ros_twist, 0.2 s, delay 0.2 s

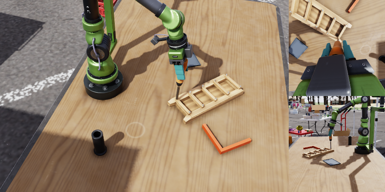R 334 -24 184, 25 -3 -97, -7 -100 1, 39. Camera 374 -795 888, -16 65 -74, 97 24 1

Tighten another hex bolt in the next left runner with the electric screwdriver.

twist: {linear: {x: 0.065, y: 0.072, z: -0.009}, angular: {x: -0.47, y: 0.41, z: 0.00}}
gripper: {position: 0.029}
